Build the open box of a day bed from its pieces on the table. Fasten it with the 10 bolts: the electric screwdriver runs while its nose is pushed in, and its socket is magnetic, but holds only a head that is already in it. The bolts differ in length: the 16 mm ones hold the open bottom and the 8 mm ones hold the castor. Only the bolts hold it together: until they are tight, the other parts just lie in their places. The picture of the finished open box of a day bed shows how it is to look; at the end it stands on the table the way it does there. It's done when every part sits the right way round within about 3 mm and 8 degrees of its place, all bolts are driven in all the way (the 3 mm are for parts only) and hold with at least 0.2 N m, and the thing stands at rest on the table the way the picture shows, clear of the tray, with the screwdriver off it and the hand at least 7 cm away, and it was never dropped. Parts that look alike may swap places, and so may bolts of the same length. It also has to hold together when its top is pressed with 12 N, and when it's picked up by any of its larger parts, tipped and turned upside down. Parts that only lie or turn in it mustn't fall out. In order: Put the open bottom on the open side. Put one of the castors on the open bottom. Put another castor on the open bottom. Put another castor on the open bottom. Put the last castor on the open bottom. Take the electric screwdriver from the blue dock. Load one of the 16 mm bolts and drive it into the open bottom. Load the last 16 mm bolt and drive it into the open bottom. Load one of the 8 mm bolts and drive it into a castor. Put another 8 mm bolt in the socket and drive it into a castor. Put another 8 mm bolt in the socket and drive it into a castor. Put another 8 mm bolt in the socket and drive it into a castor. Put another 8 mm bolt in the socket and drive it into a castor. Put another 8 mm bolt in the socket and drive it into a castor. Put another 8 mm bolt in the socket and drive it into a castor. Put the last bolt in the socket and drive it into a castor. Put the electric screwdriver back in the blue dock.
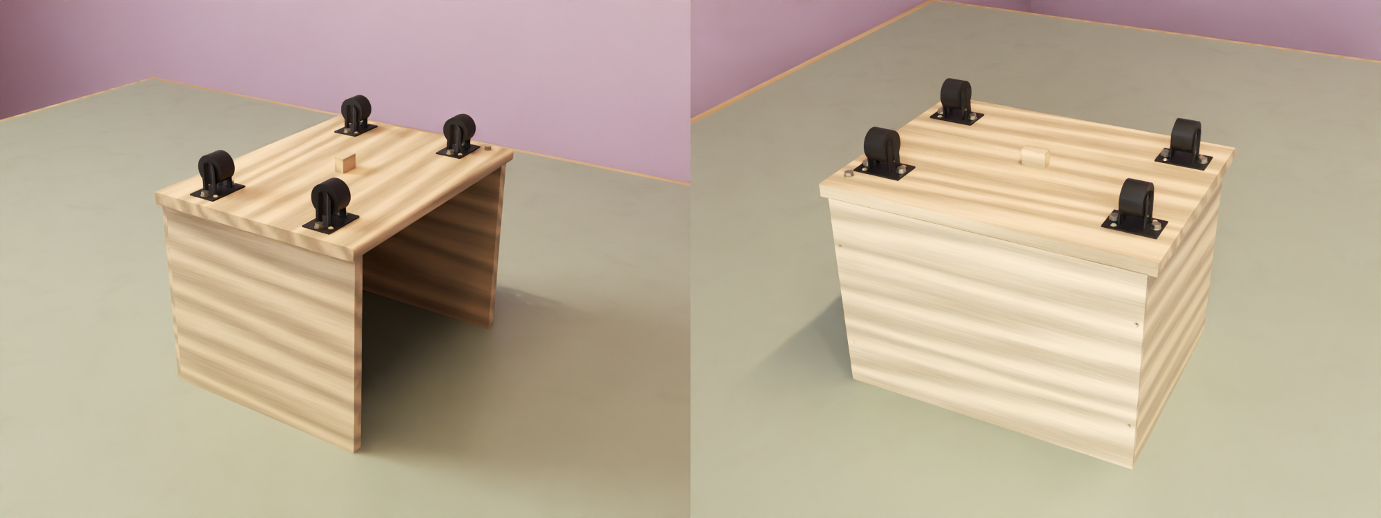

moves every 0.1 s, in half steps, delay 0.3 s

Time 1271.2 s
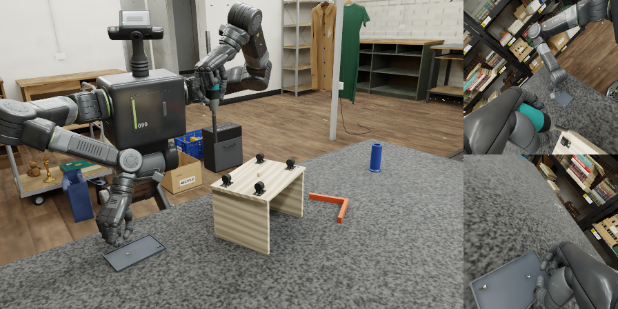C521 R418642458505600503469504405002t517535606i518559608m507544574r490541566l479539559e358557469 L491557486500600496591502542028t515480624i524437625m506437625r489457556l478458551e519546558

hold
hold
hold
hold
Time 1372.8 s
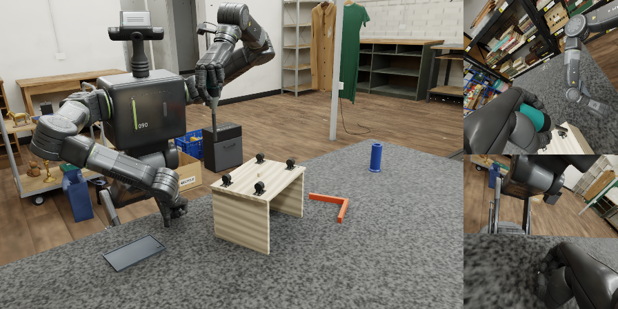C521 R445653495487599499509502600000t517538606i519555609m506543574r490540566l479539559e382568468 L490555490501600498558501581028t515480624i523437625m506437625r489457556l478458551e522527575

Ri500498499m500500497r500500497l501501498
Rm500500497
Rm500500497r500501498l500501498
Rt501503499i501497499m500501498r500501498
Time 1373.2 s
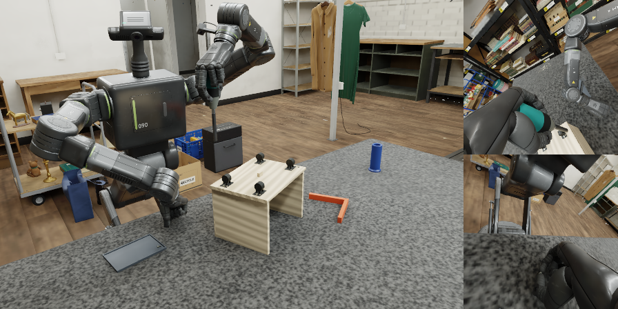C521 R445653495487599499509502600000t518537606i519553608m506543571r490540563l479539556e382568468 L490555490501600498558501581028t515480624i523437625m506437625r489457556l478458551e522527575

hold
Rr500501499
hold
hold
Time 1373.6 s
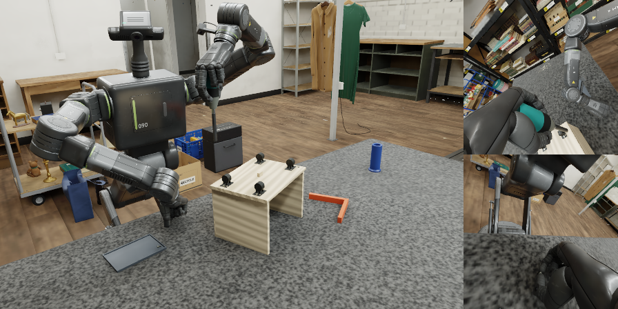C521 R445653495487599499509502600000t517537606i519553607m506544567r490541560l479541554e382568468 L490555490501600498558501581028t515480624i523437625m506437625r489457556l478458551e522527575

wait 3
R498498502
R498492502500500498500
R498488502498500492500
R498488500498500480500
R496492501497500470500
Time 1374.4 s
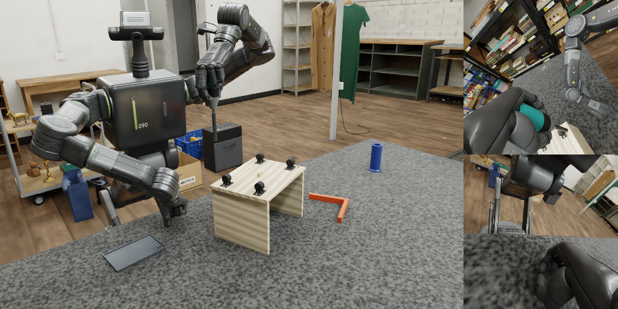C521 R445653495487599499509502600000t518537606i520553608m506544567r490542559l478541554e382568468 L490555490501600498558501581028t515480624i523437625m506437625r489457556l478458551e522527575

R494496501496500464500
R495496503497500462500
R497498503497500462500e436510500
R497498503497500462500 Le498494500
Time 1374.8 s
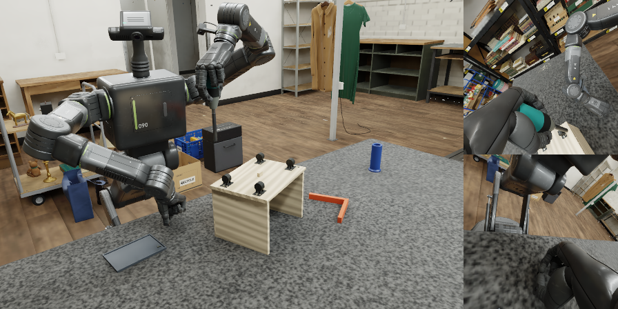C521 R445651495497600498509503600000t518537606i520553608m506544567r490542559l478541554e377568467 L490555490501600498558501581028t515480624i523437625m506437625r489457556l478458551e522527575

R497498503496500462500
R497496503496500462500
R495500503497500462500
R497500503497500462500
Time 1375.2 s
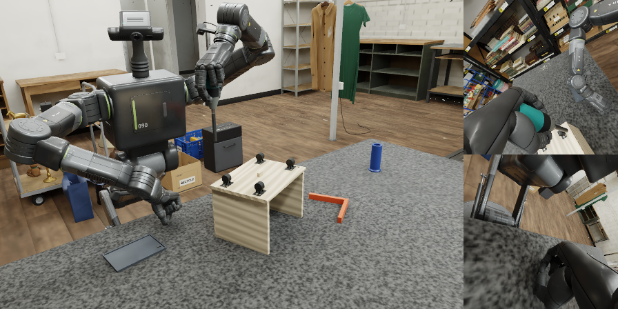C521 R446650495522597496509502600000t518537606i520553608m506544567r490542559l478541554e364569467 L490556490501600498558501581028t515480624i523437625m506437625r489457556l478458551e522527575

R497500503498500464500
R497500503496500464500
R497500503496500462500
R497500503496500464500
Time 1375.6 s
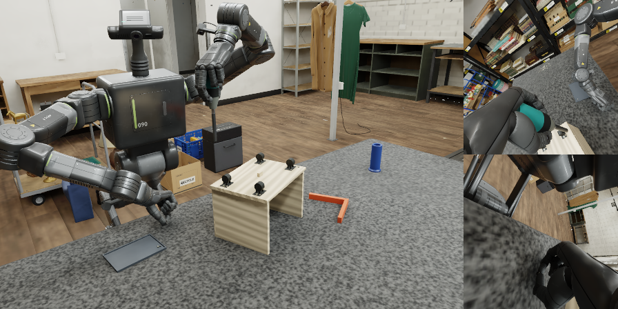C521 R446650495546589494510502599000t518538606i520553608m506544567r490542559l478541554e352574470 L490556490501600498558501581028t515480624i523437625m506437625r489457556l478458551e522527575

R496502501497500470500
R498504500497500478500
R498502500499500486500
hold
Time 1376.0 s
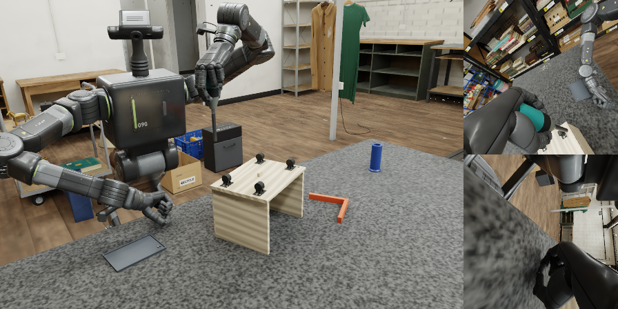C521 R445649495566575492510502599000t518538606i520553608m506544567r490542559l478541554e342581474 L490555490501600498558501581028t515480624i523437625m506437625r489457556l478458551e522527575

R500500502
hold
hold
hold
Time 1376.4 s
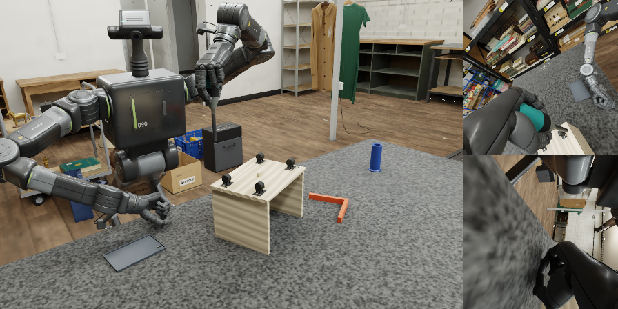C521 R445649495574567491511502599000t518538606i520553608m506544567r490542559l478541554e338585476 L490555490501600498558501581028t515480624i523437625m506437625r489457556l478458551e522527575

hold
hold
hold
hold
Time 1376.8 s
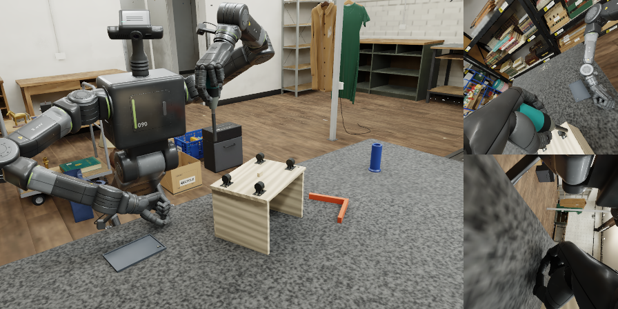C521 R445649495574567491511502599000t518538606i520553608m506544567r490542559l478541554e338585476 L490555490501600498558501581028t515480624i523437625m506437625r489457556l478458551e522527575

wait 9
Ri500497498
Rt501503499
hold
hold
hold
hold
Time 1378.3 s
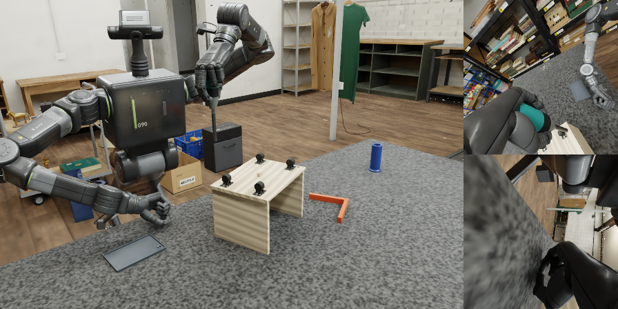C521 R445649495574567491511502599000t518538606i519553608m506544567r490542559l478541554e338585476 L490555490501600498558501581028t515480624i523437625m506437625r489457556l478458551e522527575

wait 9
Rt501502499i500498499
Rt500501500i500499500
Rt500499500i500501500
Rt500498500i500502500
Rt500497500i500503500
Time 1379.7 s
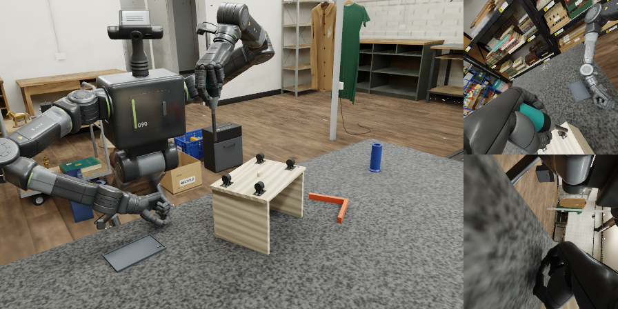C521 R445649495574567491511502599000t518538606i519553608m506544567r490542559l478541554e338585476 L490555490501600498558501581028t515480624i523437625m506437625r489457556l478458551e522527575

Rt500497500i500503500
Ri499504500m500500502r500500502l500500502
Rt500500501m500499505r500500503l500499504
Rt500501500m500500502r499501503
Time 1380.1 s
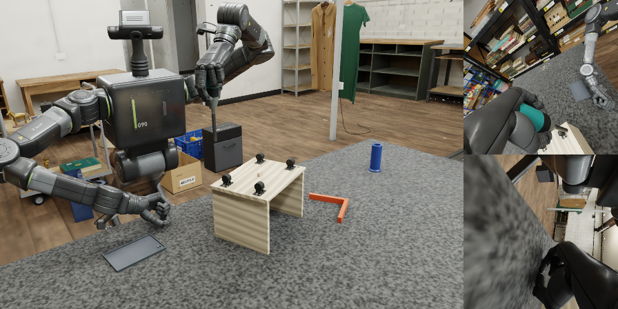C521 R445650495574567491511502599000t518536606i519555608m506544567r490542559l478541554e338585476 L490555490501600498558501581028t515480624i523437625m506437625r489457556l478458551e522527575

Ri500501500m500500502r500500502l501499503
Rm500500502r500500502l500500501
Rm500499504l500500501
Rr500500502l500500501
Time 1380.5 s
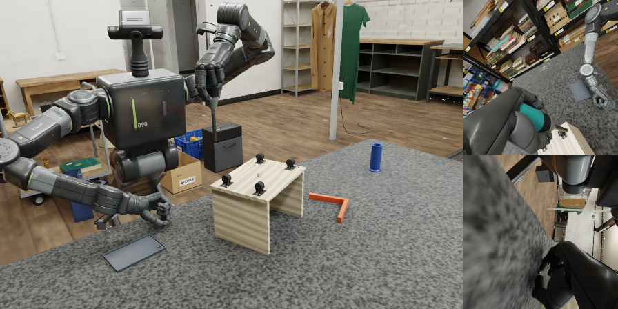C521 R445649495574567491511502599002t517534607i518559608m506543570r490542562l478540557e338585476 L490555490501600498558501581028t515480624i523437625m506437625r489457556l478458551e522527575

Rm500500502r500499501
Rr500499501
Rr500499501
hold
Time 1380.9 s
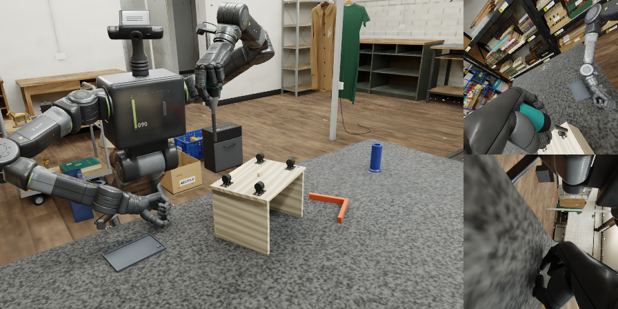C521 R445649495574567491511502599001t518535606i518559608m506543573r490542565l478540559e338585476 L490555490501600498558501581028t515480624i523437625m506437625r489457556l478458551e522527575

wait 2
R500496502
R500492502
R501486504499500506500
R501480504501500512500
R502480502501500520500
R504484501502500528500
R504488501504500536500 Li499510497
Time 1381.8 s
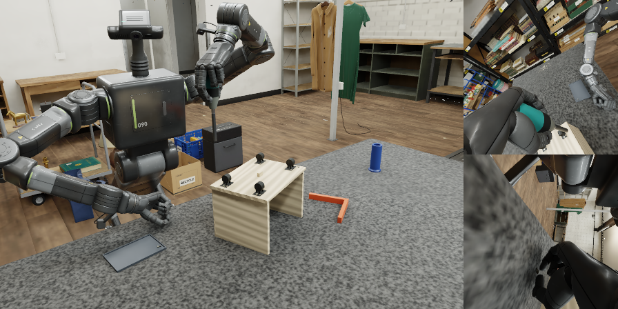C521 R445649495573568491511502599001t518535606i518559608m507543574r490541566l479539559e338584476 L490555490501600498558501581028t515480624i523437625m506437625r489457556l478458551e522527575

R504490501503500540500
R502490502503500540500
R504490501503500540500
R504492501503500538500
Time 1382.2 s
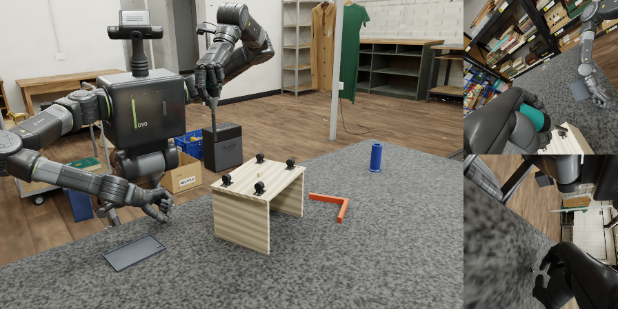C521 R446646495560579492510502599001t518535606i518559608m507543574r490541566l479539559e344578472 L490555490501600498558501581028t515480624i523437625m506437625r489457556l478458551e522527575

R506494501503500538500
R506494501503500538500
R507496503503500540500
R509496502503500538500
